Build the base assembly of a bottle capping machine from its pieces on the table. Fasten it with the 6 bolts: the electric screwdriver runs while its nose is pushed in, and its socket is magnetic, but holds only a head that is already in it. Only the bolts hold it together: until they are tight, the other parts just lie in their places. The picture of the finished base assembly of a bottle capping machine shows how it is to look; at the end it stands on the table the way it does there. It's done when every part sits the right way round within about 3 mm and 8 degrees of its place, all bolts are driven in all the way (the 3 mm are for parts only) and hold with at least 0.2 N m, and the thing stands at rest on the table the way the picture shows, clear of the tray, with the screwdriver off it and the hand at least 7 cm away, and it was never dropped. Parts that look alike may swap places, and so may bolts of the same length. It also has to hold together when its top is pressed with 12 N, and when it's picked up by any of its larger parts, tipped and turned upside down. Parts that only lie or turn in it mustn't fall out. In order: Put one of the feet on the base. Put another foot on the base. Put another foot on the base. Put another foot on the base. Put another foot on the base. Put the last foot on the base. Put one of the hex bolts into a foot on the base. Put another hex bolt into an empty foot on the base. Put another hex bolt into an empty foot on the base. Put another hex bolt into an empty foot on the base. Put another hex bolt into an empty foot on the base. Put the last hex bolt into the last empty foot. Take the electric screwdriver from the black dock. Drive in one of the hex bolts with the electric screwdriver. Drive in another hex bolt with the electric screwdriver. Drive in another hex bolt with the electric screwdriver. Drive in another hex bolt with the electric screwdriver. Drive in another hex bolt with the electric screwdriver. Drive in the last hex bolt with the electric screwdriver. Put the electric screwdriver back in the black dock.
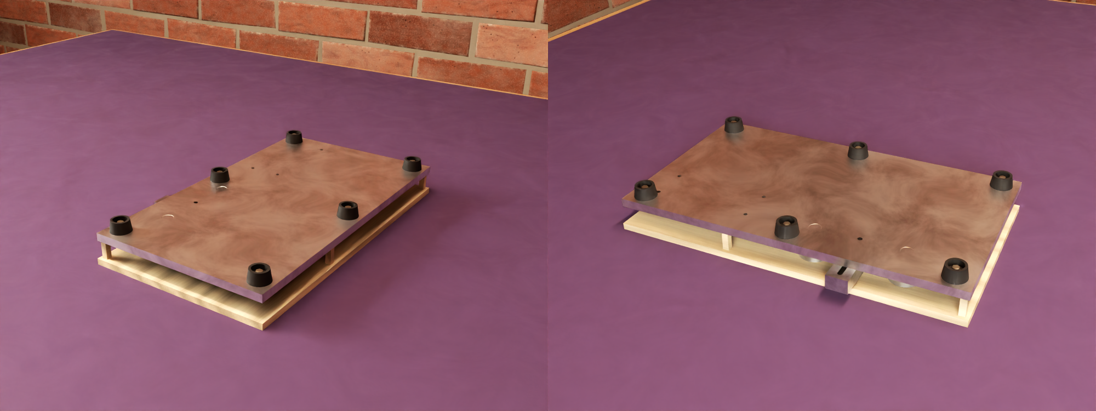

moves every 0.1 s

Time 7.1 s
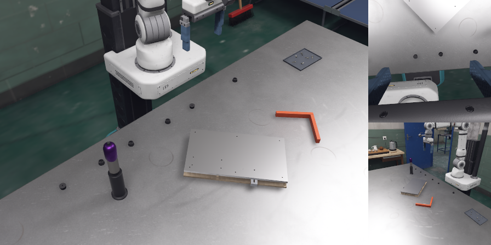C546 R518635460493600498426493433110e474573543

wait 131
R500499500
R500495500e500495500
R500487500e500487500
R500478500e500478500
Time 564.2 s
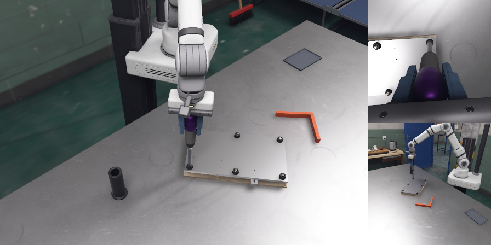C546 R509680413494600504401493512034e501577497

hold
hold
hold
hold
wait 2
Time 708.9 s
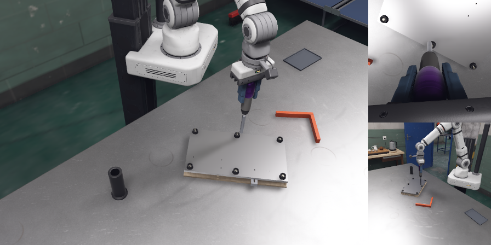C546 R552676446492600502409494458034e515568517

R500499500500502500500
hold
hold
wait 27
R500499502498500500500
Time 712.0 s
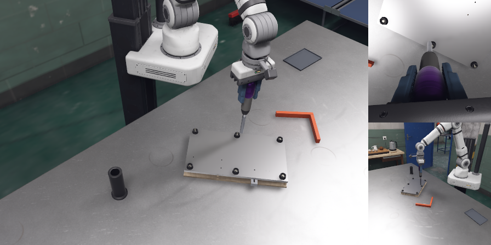C546 R552676446492600502409494460034e515568517

R500500506496500501500
R500501511494500503500
R500502515492500504500
R500503516491500504500
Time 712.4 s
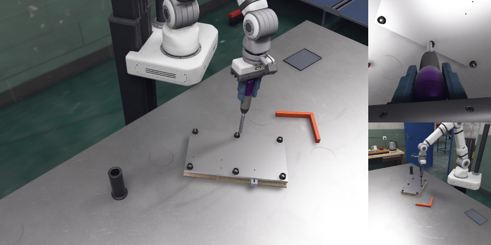C546 R552677448490599496409489461034e514566522

R499503516491500503500
R500503512493500502500
R500504508496500501500
R500503504498500501500
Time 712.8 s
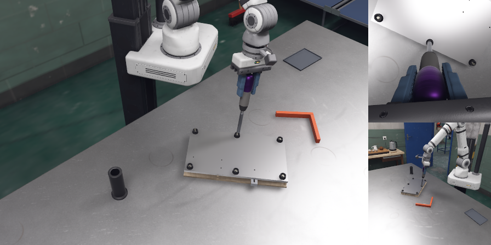C546 R552679454486598484409481462034e514564527

hold
hold
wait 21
R500499501
R500499502499500501500
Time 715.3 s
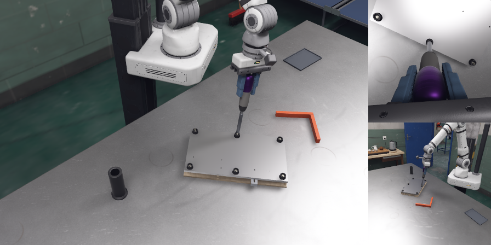C546 R552679455485598484409480463034e514564527

R501499502
R501500501
R501502500
R500503500
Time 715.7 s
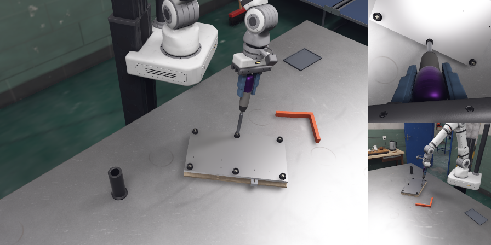C546 R553680455485597483410479463034e514565528

R500503501
hold
hold
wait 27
R498501497502500499500
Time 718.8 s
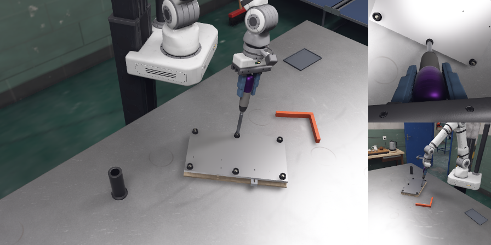C546 R553680455484597482410479463034e514565528

R497501494504499498500
R496501491507500497500
R496500489508500497500
R495500489508500496500
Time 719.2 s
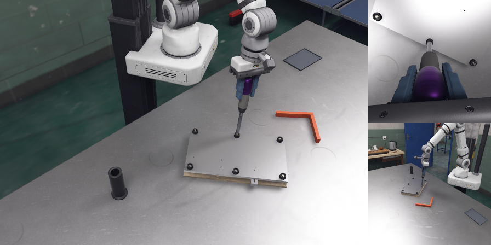C546 R551680452487599490409484461034e514566524

R495500489508500496500
R495500490507500497500
R497501491506500497500
R498501495504500498500
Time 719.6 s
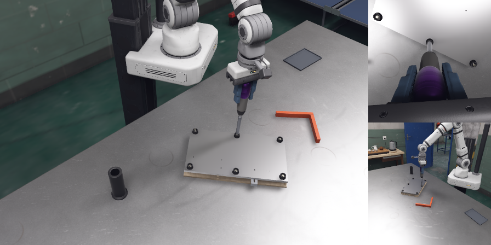C546 R549679448492600500409492460034e514567518

R499501498
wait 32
R500501500
R500500500
R500499500
R499497500
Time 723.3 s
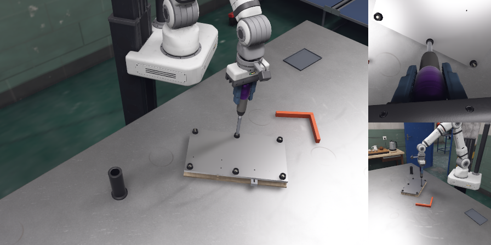C546 R549679448493600501409494460034e514568518

R500496500500498500500
R501494500500492500500
R503494499500486500500
R503495498500482500500
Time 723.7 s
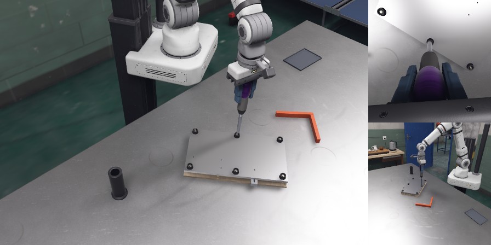C546 R550677448492600500415494448034e514567518

R503496498500481500500
R504497498500481500500
R504497499500481500500
R504498499500481500500
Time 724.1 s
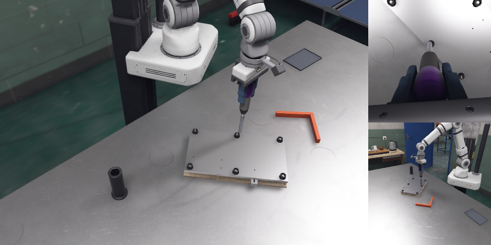C546 R551676448492600498431493428034e514568518

R503499498500483500500
R502499498500490500500
R501499499
hold
hold
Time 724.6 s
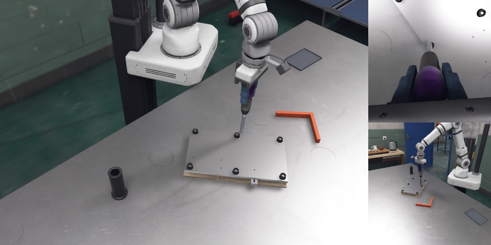C546 R552676448492600497441493420034e515568517

hold
hold
hold
hold
R500499500500499500500
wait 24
R498499501500500499500
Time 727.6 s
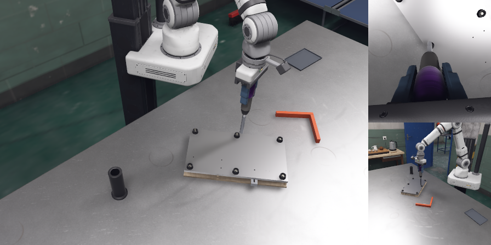C546 R552676448492600497441493419034e515568517

R496499502499500498500
R493500504499500497500
R491501505498500497500
R490502505498500497500
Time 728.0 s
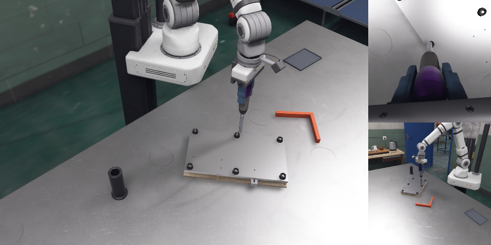C546 R549677450496600496441494419034e513567519

R490501505499500497500
R492501504499500497500
R495502502
R497502501
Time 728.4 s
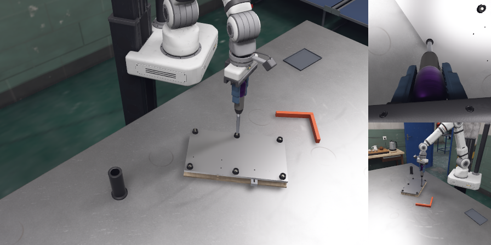C546 R546678451500600494441495420034e511566521

hold
hold
R500498500500500499500
hold
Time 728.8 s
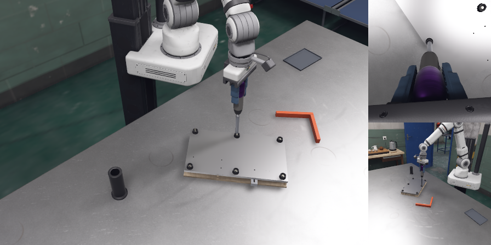C546 R546678451500600494441495420034e511566521

hold
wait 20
R499499500
R498499500501500499500
R498500500
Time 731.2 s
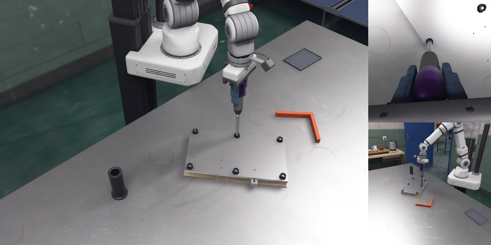C546 R546678451501600494441496420034e510566521

R499501500
R500502500
R500503500
hold
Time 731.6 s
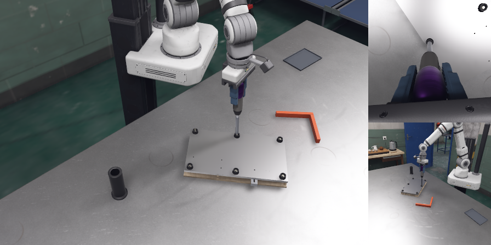C546 R545679451501600495441497420034e510566520

hold
hold
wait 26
R501501500501500501500
R503501499501500503500
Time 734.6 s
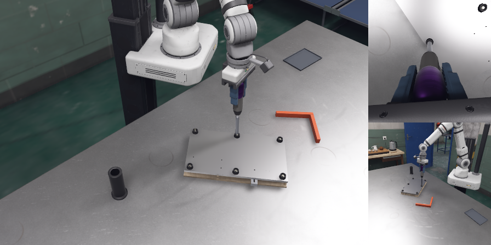C546 R546679451501600495441496420034e510566520

R506501499501500505500
R507501498502500505500
R506501498502500505500
R505501498502500504500
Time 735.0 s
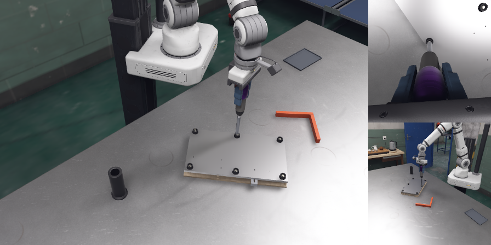C546 R548679450494600497441494420034e513567518

R504501500
R502501500
R501501500500500500500
hold
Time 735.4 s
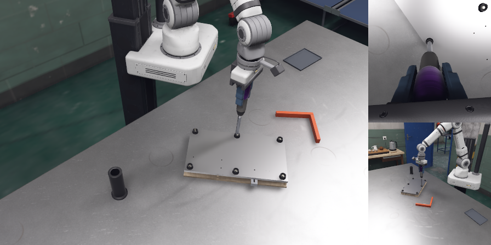C546 R549679450492600497441493420034e514568517

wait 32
R500500500
R500499500
R500498501
R500497501500501500500
R501495499500506500500
R502494497500513500500
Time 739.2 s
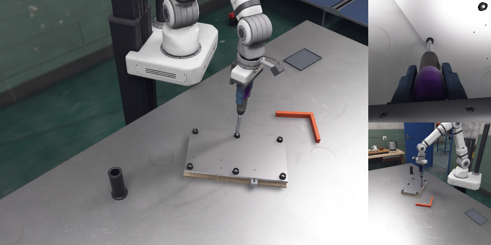C546 R549678450492600498439493421034e514568518

R502494495500517500500
R502495495500519500500
R501496496500519500500
R501497496500519500500
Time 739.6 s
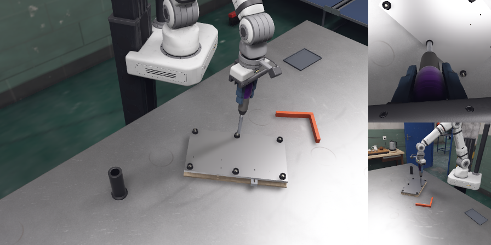C546 R550677447492600500421494439034e514568517

R501498496500519500500
R502499496500518500500
R501499498499512500500
R501499499499506500500
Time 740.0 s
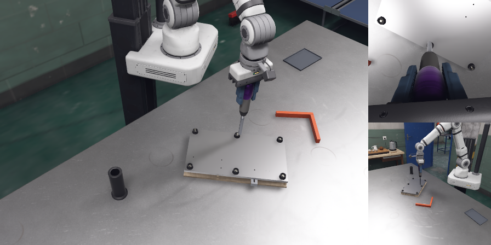C546 R551676445492600501409494459034e515568516

hold
R500499500
hold
hold
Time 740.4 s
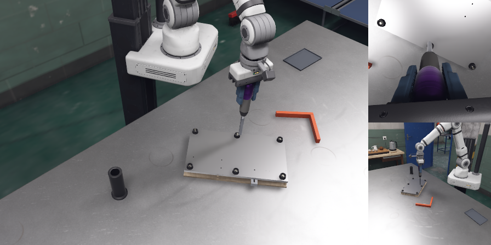C546 R551676444492600501408493460034e515568516

hold
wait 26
R499499501
R499499502
R500500503501500501500
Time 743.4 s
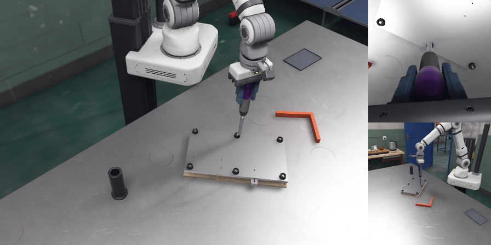C546 R551676445492600501408493460034e514568517

R501501503502500503500
R502502502503500504500
R502502502502500503500
R501502502502500502500
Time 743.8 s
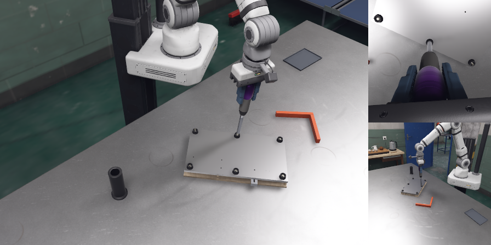C546 R551678446488599504409491460034e516569515

R500502502
hold
R500500500
hold
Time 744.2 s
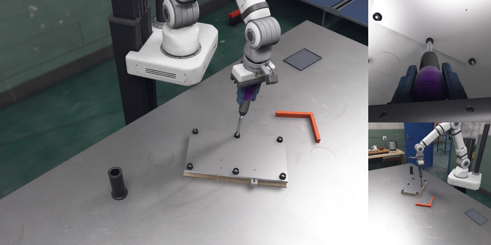C546 R551679446487599505409491460034e517569514

hold
hold
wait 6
R500499500500500501500
hold
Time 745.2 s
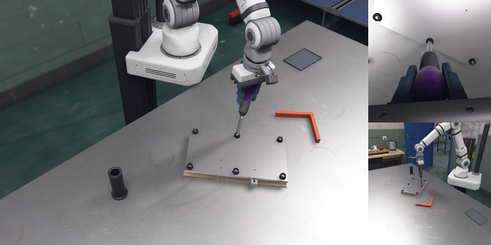C546 R551679446487599505409490460034e517569514

hold
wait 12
R501499501
R501499501499500501500
R501500501
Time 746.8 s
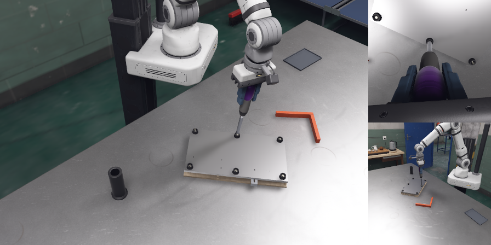C546 R552679446486599505409489460034e517569514

R501501501
R500503500
R500503500
hold
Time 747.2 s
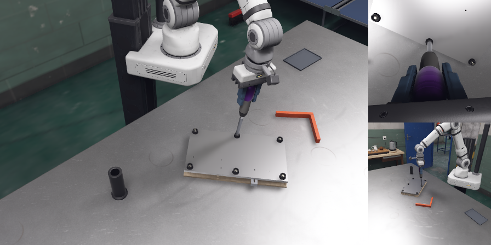C546 R552680446486599504409488460034e517570514

hold
hold
hold
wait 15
R499500501500500499500
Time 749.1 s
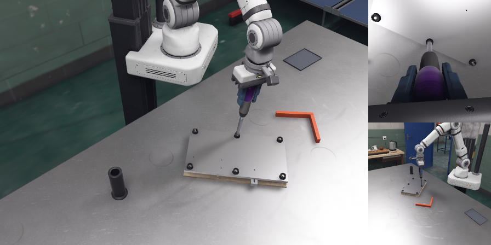C546 R552680446486599504409489460034e517570514

R497500502499500498500
R495500502498500497500
R495500503498500496500
R495500502499500497500
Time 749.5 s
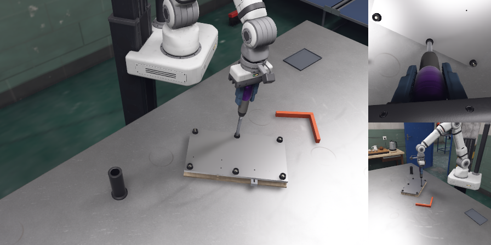C546 R550680447490599502409492460034e515568516

R496500502499500498500
R498500501499500499500
hold
R500500500500500500500
